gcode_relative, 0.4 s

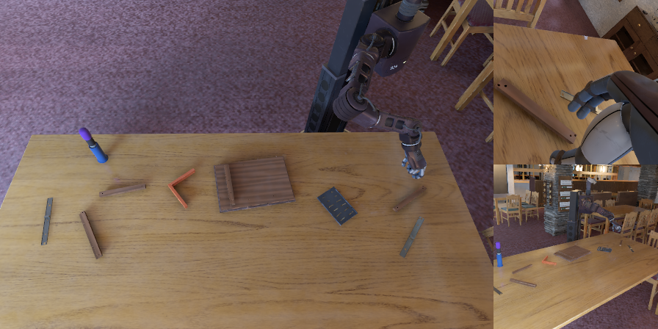R 479 -201 150, 0 -1 -100, 100 4 0, 44, tips 13 11 104, 20 68 105, 6 68 105, -8 34 55, -18 33 50. Base. Camera 665 -1086 1180, -44 28 -85, 52 86 2

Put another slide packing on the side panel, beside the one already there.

G91 G1 X0.2 Y2.2 Z0.4 A0.0 B0.0 C0.0 S44.4
M100 (base) -3.1 -19.9 2.0
